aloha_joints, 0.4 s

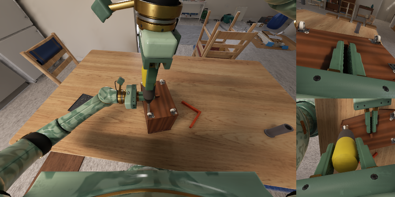R joints 120 17 -78 110 -103 115 -39, 350 0 382, -1 10 -100, 99 13 0, 37. L joints 38 33 -50 104 -69 45 -89, 439 -18 194, 5 -100 -3, -100 -5 0, 9. Torso joints 297. Base. Head 0 54. Camera 156 0 563, 59 0 -81, 0 -100 0
[0.666, 0.584, -0.875, 1.808, -1.209, 0.786, -1.553, 0.08, 2.087, 0.292, -1.361, 1.916, -1.806, 2.013, -0.676, 0.34, 0.297, 0.000, 0.000, 0.000, 0.000, 0.941]

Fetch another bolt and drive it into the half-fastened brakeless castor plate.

[0.665, 0.584, -0.875, 1.807, -1.209, 0.786, -1.553, 0.09, 2.084, 0.293, -1.361, 1.918, -1.806, 2.010, -0.674, 0.00, 0.297, 0.000, 0.000, 0.000, 0.000, 0.939]
